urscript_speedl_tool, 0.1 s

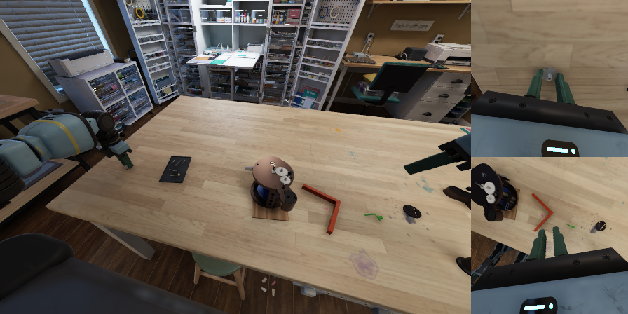R 386 245 226, -13 93 35, 94 0 35, 15. L -474 497 474, 1 100 0, 89 -1 -45, 26. Base. Head 15 44. Camera 516, 0 69 72, 100 0 0

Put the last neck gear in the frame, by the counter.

speedl(in_tool([0.000, 0.000, 0.000, 0.00, 0.00, 0.00]), a=5) # right
rq_move(220) # right
speedl(in_tool([-0.009, 0.005, 0.000, 0.00, 0.00, 0.00]), a=5) # left
rq_move(255) # left
set_base([0.000, 0.000, 0.00])
set_head([0.00, 0.00])
